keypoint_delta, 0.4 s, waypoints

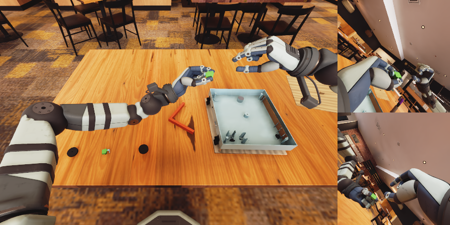R 174 205 328, -79 52 33, -56 -83 -2, 10, tips 12 23 104, 13 55 105, 6 37 62, -8 34 55. L 118 259 355, 87 -34 -36, -28 25 -93, 6, tips 13 -26 104, 13 -52 105, 6 -38 53, -8 -36 47. Base. Head 0 50. Camera 570, 0 77 64, 100 0 0

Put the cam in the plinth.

R480512509502503500498495500t500500500i500500500m500500500r500500500 L510498484493463524488470514t501492498i501508498m500500500r500500500 B500500500
